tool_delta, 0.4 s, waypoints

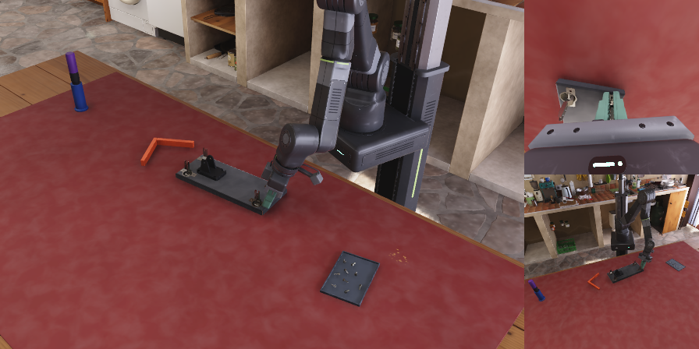R 14 940 1176, -33 94 8, -25 0 -97, 6. Base. Camera 971, 0 59 81, 100 0 0

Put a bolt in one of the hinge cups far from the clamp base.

R501500499500500500515 B500500500
